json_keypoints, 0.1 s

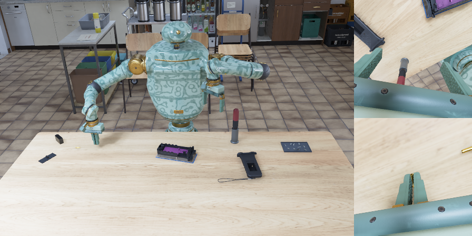R 395 -463 37, 2 1 -100, -16 -99 -2, 5. L 441 199 291, 0 0 -100, -73 -68 0, 110. Base. Camera 1987 142 1078, -87 -7 -48, -6 100 -4
{"right": {"points": [392.5, -465.0, 157.2, 396.7, -450.8, 37.5, 392.6, -475.8, 37.0]}, "left": {"points": [440.6, 199.4, 411.3, 393.4, 155.0, 291.2, 488.2, 243.9, 291.4]}, "base": [0.0, 0.0, 0.000]}

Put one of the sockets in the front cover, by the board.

{"right": {"points": [394.4, -456.2, 174.2, 400.6, -437.1, 55.5, 401.9, -457.1, 54.0]}, "left": {"points": [440.5, 199.7, 411.3, 393.3, 155.2, 291.2, 488.2, 244.1, 291.4]}, "base": [0.0, 0.1, 0.000]}
